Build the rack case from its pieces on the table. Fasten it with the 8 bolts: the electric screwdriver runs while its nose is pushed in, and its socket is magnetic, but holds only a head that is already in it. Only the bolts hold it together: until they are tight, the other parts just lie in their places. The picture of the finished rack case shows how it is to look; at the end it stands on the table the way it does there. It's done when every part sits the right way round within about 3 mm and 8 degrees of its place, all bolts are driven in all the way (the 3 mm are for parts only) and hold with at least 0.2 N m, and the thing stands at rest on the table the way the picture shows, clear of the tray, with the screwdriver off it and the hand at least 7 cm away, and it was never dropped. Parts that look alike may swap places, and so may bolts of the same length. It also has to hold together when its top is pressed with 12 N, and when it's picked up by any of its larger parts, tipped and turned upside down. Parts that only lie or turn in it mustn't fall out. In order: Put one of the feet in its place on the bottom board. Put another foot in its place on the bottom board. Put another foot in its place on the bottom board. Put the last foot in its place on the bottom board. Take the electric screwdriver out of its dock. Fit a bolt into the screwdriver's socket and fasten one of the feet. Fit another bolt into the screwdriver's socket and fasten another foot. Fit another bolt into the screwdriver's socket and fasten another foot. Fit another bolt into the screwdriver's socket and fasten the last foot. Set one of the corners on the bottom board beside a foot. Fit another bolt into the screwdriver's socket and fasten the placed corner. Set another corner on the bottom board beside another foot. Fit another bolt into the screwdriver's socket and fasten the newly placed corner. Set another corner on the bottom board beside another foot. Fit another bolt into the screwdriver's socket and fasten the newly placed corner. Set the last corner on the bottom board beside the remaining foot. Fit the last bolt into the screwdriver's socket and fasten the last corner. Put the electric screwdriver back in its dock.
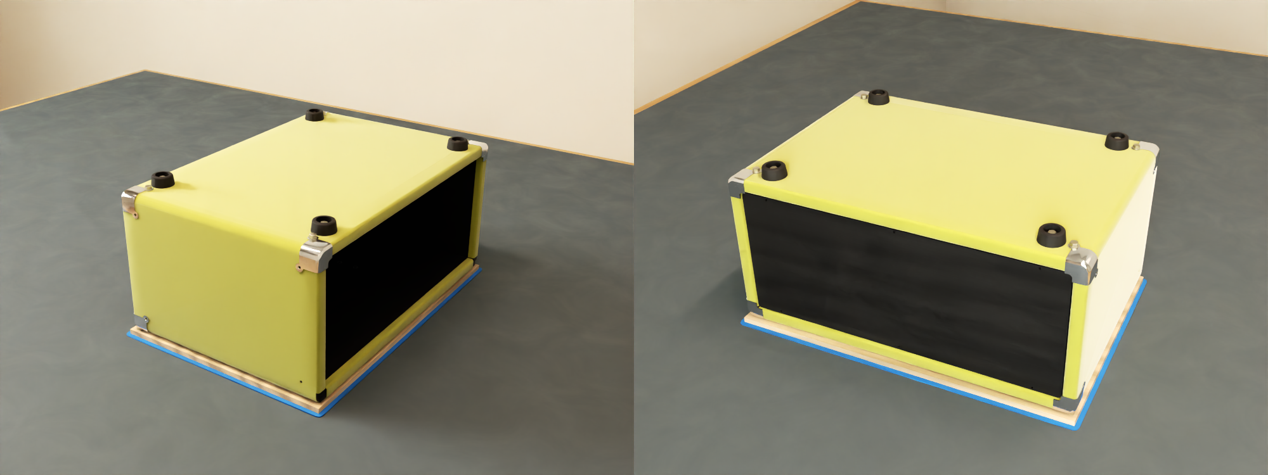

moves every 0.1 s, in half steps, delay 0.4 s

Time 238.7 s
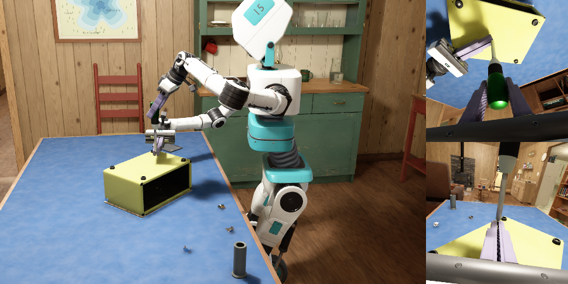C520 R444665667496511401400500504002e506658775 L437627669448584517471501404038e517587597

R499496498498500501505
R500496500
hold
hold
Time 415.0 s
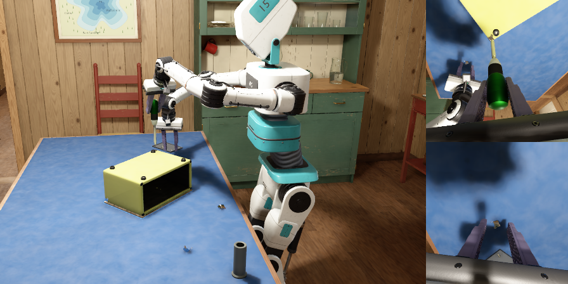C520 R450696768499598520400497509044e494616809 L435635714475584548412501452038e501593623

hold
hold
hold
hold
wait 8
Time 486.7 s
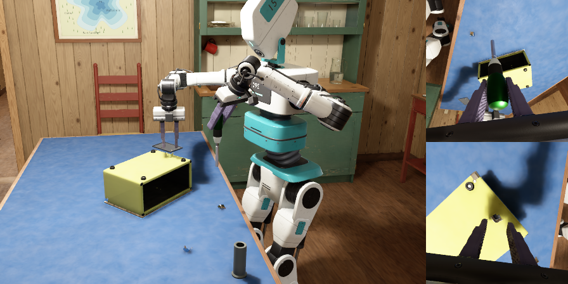C520 R455665686502599511600498505041e461606757 L501621616463584540427500432038e593596570

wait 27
R500504500500502500500
R500508500500504500500
R501514502502504499500
R501518502503506501500
R499520503501506502500
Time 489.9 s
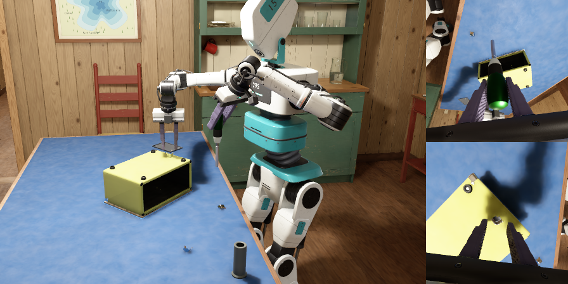C520 R454666686502599511600498502041e461607757 L501621616463584540427500432038e593596570

R499520503500506500500
R499518503
R501514502
R501508502
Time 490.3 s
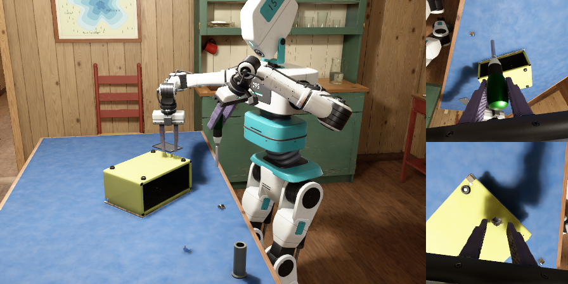C520 R454669686502599512600498498041e461608756 L501621616463584540427500432038e593596570

R500504500
R500502500
R500502500
R500500500498500501495
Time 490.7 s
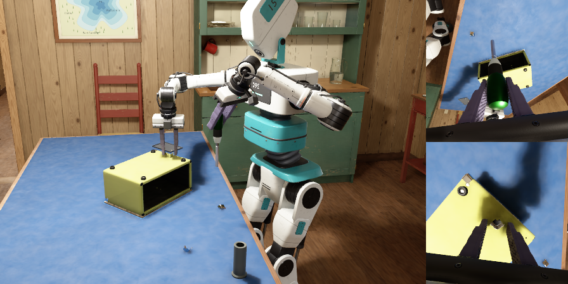C520 R454673687503599512600498496041e461610757 L501621616463584540427500432038e593596570

hold
hold
hold
R500500500500500500495
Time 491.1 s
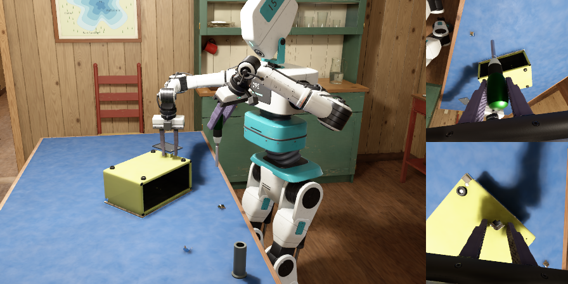C520 R454674687503599512600498496041e461610757 L501621616463584540427500432038e593596570

hold
R501500502500500500495
hold
R500500500500500500495
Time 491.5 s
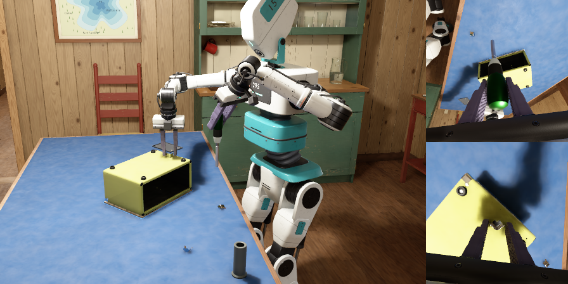C520 R454673687502599511600498496036e461610757 L501621616463584540427500432038e593596570

hold
hold
hold
hold
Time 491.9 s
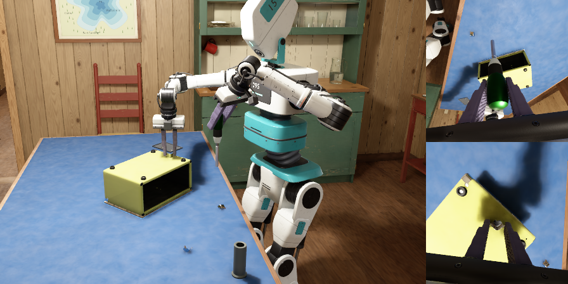C520 R454673687502599511600498496030e461610757 L501621616463584540427500432038e593596570

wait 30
R500498500
R500490500
R496480502
R486470504496500500500
R474466505488498497500
R461464506476496495500
R454466500465492494500
R454476489454488489500
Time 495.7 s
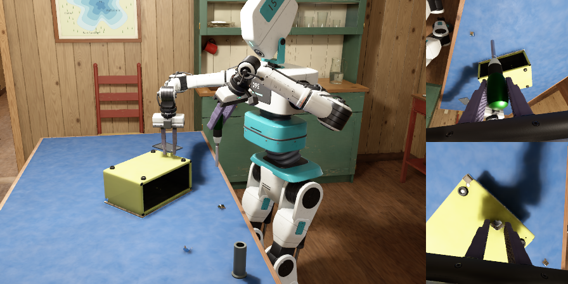C520 R453670687502599511600498496030e461609758 L501621616463584540427500432038e593596570

R466486476445484489500e519520570
R486492462440482491500
R506494454436482493500
R523498448434484494500
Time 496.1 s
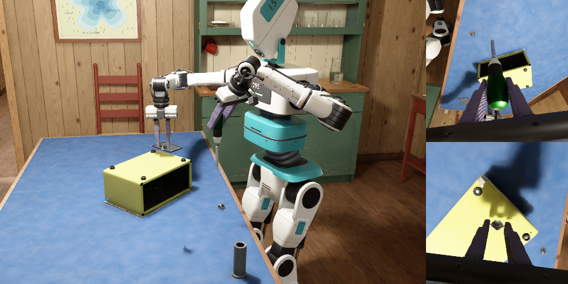C520 R445663687507599490600493502030e463609771 L501621616463584540427500432038e593596570

R531498452432490494500
R538498462432498494500
R535500480437506495500
R525504507442516497500e564540573
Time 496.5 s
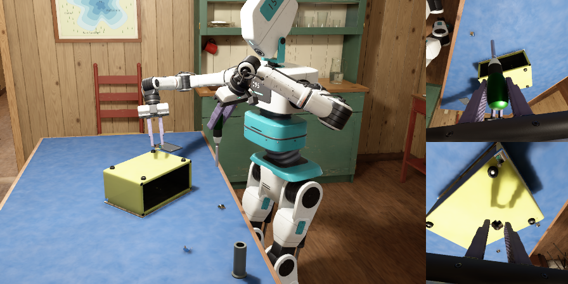C520 R443661680518584449598491520030e468618784 L501621616463584540427500432038e594595570

R514510527448524496500
R503516542462528497500e566520563
R495520550473528499500
R495526548480524500500
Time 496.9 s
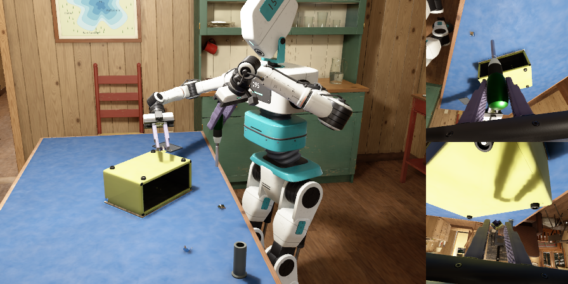C520 R450661674520550415598498522030e480628798 L501621616463584540427500432038e594596570

R497534543487520499500
R497534529493514499500e544536511
R499530513
R500524504
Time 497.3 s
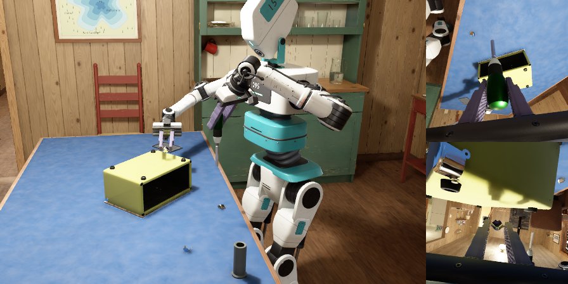C520 R450665684501525403600500501030e494633810 L501621616463584540427500432038e593596570

R500514500500500500500e511518495
R502506499
R502502499500500500516
hold
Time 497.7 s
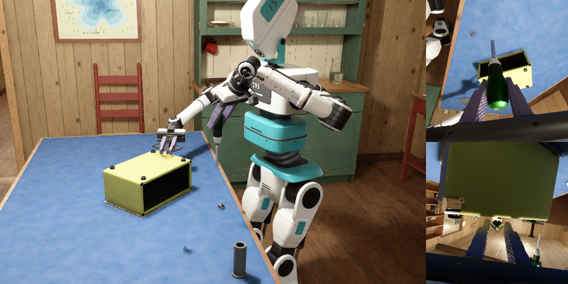C520 R450672690493521402600500493030e501639811 L501621616463584540427500432038e593596570

hold
hold
hold
hold
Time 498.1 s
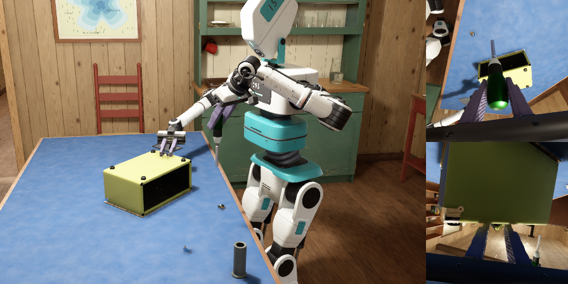C520 R450673690493521402600500492030e502641811 L501621616463584540427500432038e593596570

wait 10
R500498500e506506499
R501492502
R501484502
R500474500503498503500e495490504
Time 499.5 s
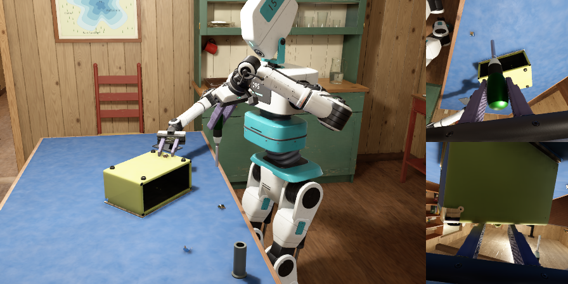C520 R450673690493521402600500493046e502640811 L501621616463584540427500432038e593596570

R498470496510492509495
R500474496517484514500
R498480496524476520500
R498488496531470526500
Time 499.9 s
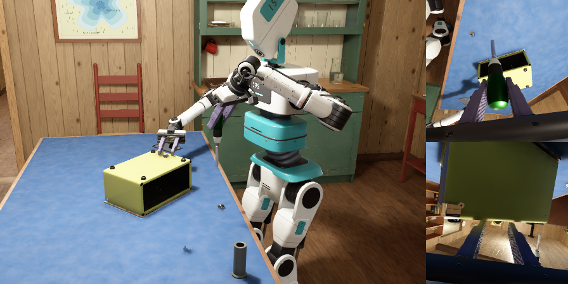C520 R450671690493521402600500493046e502640811 L501621616463584540427500432038e593596570

R497494497534464529495
R497496499535460531500
R497496499534456529495
R496496500533454527500
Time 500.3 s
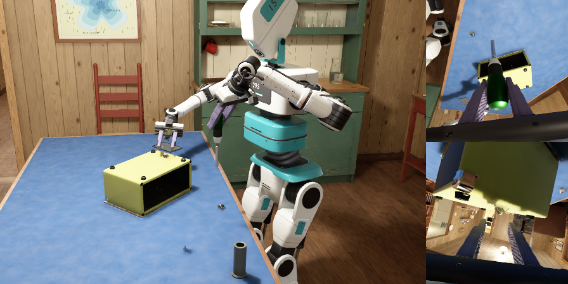C520 R450665689503535406599513508041e493631810 L501621616463584540427500432038e593596570

R496496502530452524495
R499496503527448523500
R499498503526446519500
R499498503524444516500
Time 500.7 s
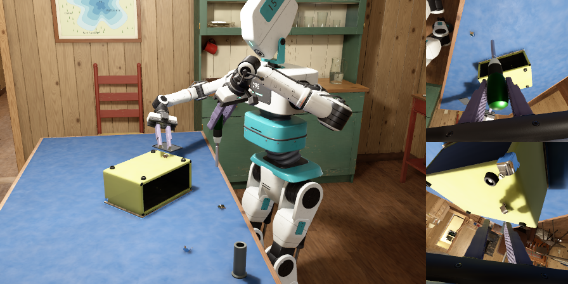C520 R449664688520560422586528543031e481630798 L501621616463584540427500432038e593596570

R500500504523444514500
R499504507523442512500
R499508507521444508503
R499510507517450504500e477464423
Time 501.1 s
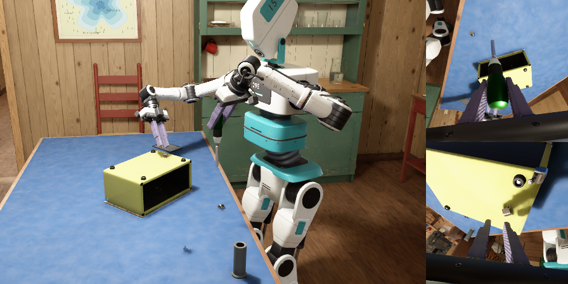C520 R449663687535578448557527578026e470628780 L501621616463584540427500432038e593596570

R499510507514460503500e484460442
R500506504510472502500
R501506502505484502503e496484476
R499504503503494501496
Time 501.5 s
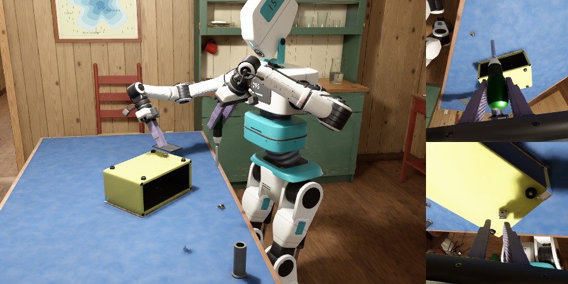C520 R449664688545587478516516597026e463622760 L501621616463584540427500432038e593596570

hold
R500500500
hold
hold
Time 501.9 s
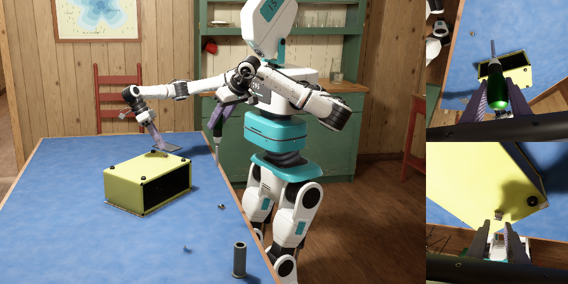C520 R449666689547588493497510600029e462617754 L501621616463584540427500432038e593595570

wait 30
R502502499
R504506498
R506510498500502500500
R508514499500504500500
R510518498500504500500
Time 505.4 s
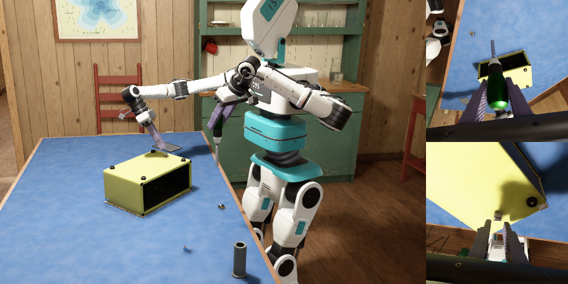C520 R448666689547588493498510600025e462617754 L501621616463584540427500432038e593596570

R510520498499504498500
R509516496
R507512497500502500500
R506510499
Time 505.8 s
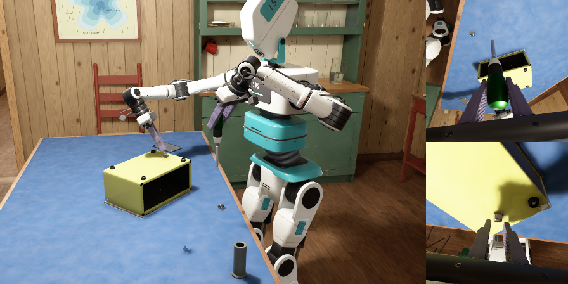C520 R450668689547588492500509600025e463619756 L501621616463584540427500432038e593596570

R503506501
hold
R500500500
hold
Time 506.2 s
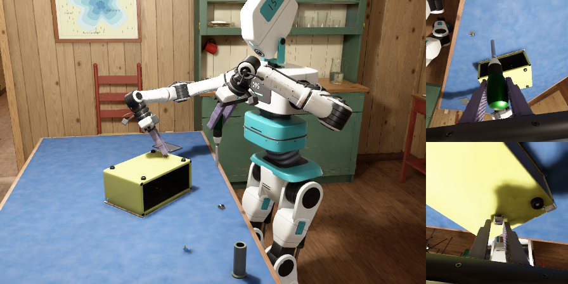C520 R452672688547588491501510600025e463621757 L501621616463584540427500432038e593596570

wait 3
R500500500500500500493
hold
hold
R500500500500500500493
hold
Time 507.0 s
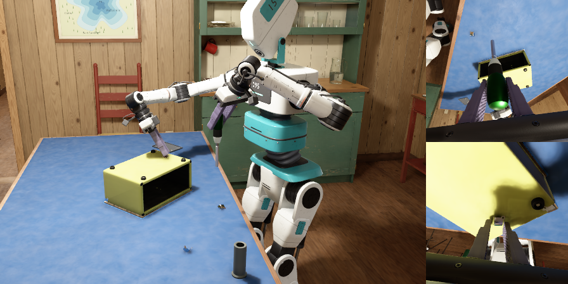C520 R452672688547588491502510600025e463622757 L501621616463584540427500432038e593596570

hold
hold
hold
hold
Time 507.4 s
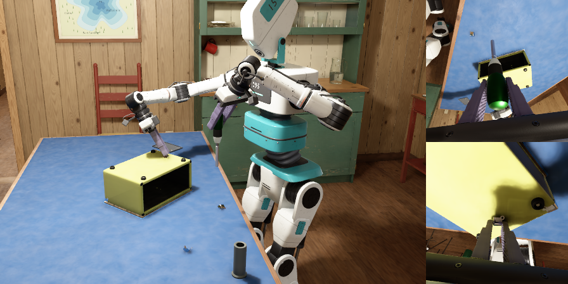C520 R452672688547588491502509600018e463622757 L501621616463584540427500432038e593596570

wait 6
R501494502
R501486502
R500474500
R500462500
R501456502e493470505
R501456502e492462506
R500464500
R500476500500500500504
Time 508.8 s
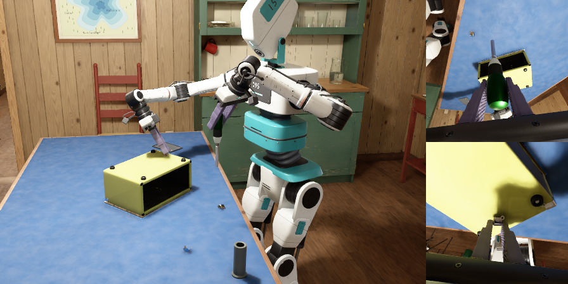C520 R452668688547588491502510600018e463620757 L501621616463584540427500432038e593596570

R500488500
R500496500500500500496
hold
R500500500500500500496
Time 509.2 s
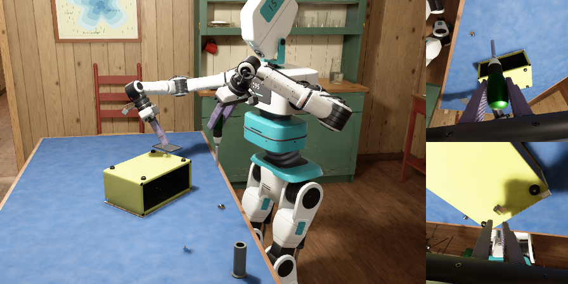C520 R452660688547588491502509600014e461614758 L501621616463584540427500432038e593596570

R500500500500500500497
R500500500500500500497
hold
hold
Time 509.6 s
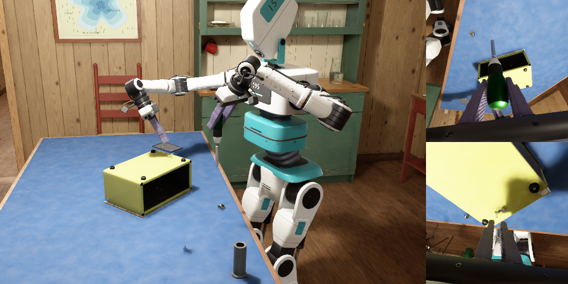C520 R452659688547588491502509600006e461614757 L501621616463584540427500432038e593596570

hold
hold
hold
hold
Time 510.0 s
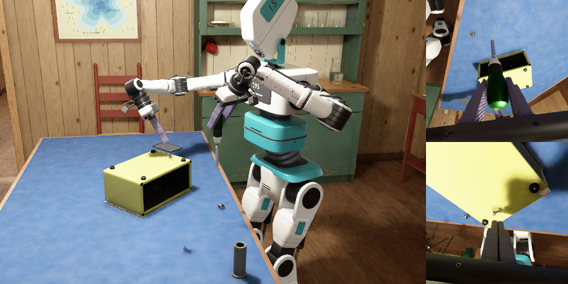C520 R452659688547588491502509600000e461614757 L501621616463584540427500432038e593596570

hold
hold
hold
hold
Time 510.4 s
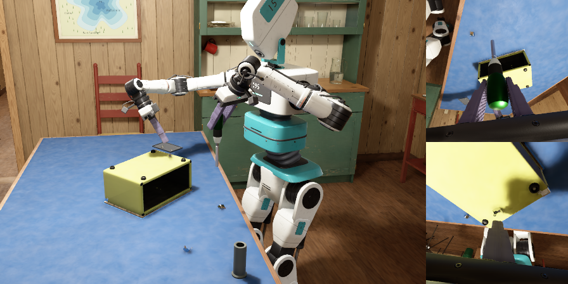C520 R452659688547588491502509600000e461614757 L501621616463584540427500432038e593596570

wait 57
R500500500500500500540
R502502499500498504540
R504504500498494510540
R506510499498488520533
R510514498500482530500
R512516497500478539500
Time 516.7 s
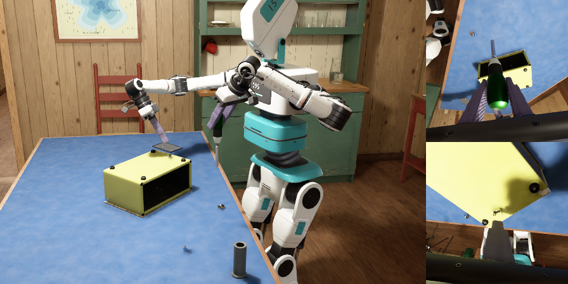C520 R452659688546588491501510600000e461614758 L501621616463584540427500432038e593596570

R512516497499472544500
R512518497503470547500
R513516494505470548500
R512514497508472543500
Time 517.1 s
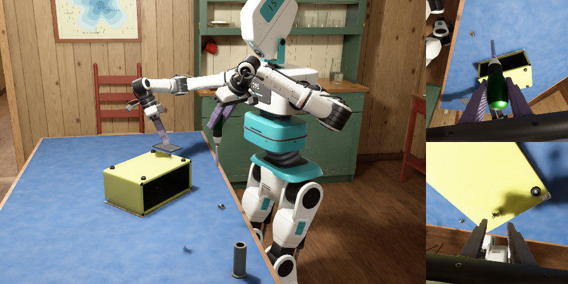C520 R454661688530595495489509599041e462613762 L501621616463584540427500432038e593596570

R512512497507474536500
R510508498505480526500
R506506498505488517500
R504504498504494509500
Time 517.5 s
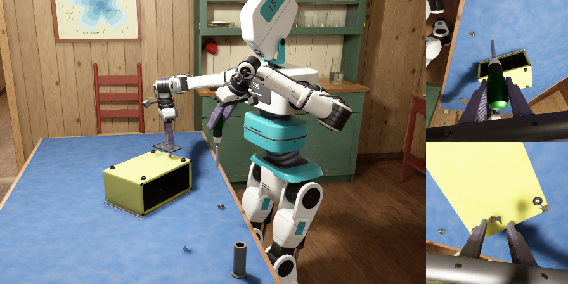C520 R458665687495600500465498594041e462612762 L501621616463584540427500432038e593596570

hold
hold
hold
hold
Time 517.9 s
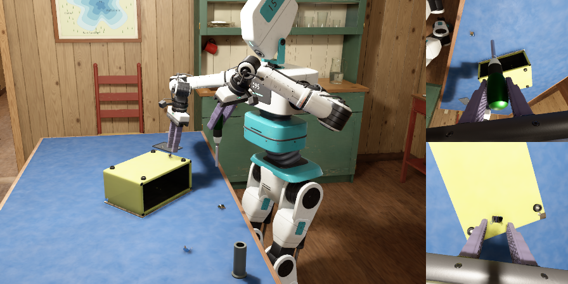C520 R460668687477597502455487588041e461612760 L501621616463584540427500432038e593596570

hold
hold
hold
hold
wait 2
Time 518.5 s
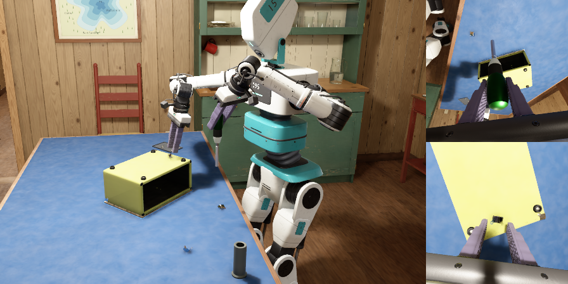C520 R460668687476597502454487588041e461612760 L501621616463584540427500432038e593596570

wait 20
R498502501
R498506501
R498514501501498502500
R496518502
R498520501503498501500
R496520502
R496516500
R496512500
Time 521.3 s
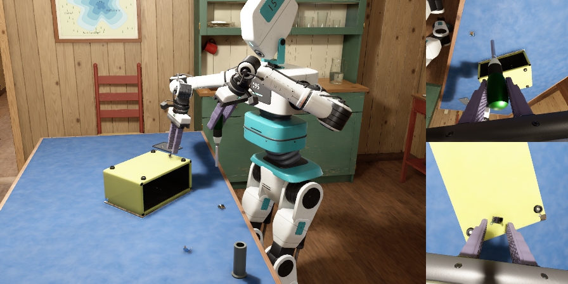C520 R459670687476597502454486587041e461613760 L501621616463584540427500432038e593596570

R498510501
R500508500
hold
hold
